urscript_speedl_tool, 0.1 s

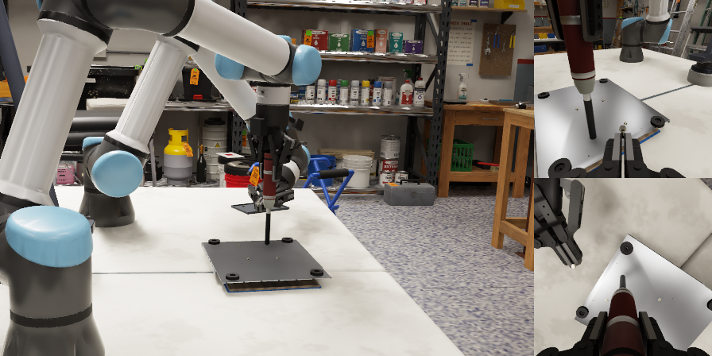R 18 279 1508, 0 100 0, 72 0 -69, 32. L 2 383 1609, -34 26 -91, -94 0 35, 2. Camera 485, 1 19 98, 100 -4 0

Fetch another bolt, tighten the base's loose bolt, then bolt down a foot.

speedl(in_tool([0.000, 0.000, 0.012, 0.00, 0.00, 0.00]), a=5) # right
rq_move(189) # right
speedl(in_tool([0.000, 0.000, 0.000, 0.00, 0.00, 0.00]), a=5) # left
rq_move(255) # left
